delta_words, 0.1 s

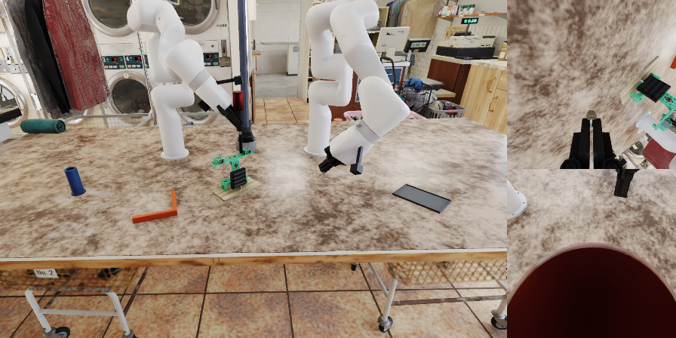R -68 272 925, 65 76 -3, -4 0 -100, 30. L 225 409 830, -64 75 18, -77 -60 -23, 3. Camera 525, -1 45 89, 100 3 0

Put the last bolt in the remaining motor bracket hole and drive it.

R down 1 tipaway 0 close 30 L left 37 up 6 away 8 tipnear 9 cw 11 tipleft 8 close 3
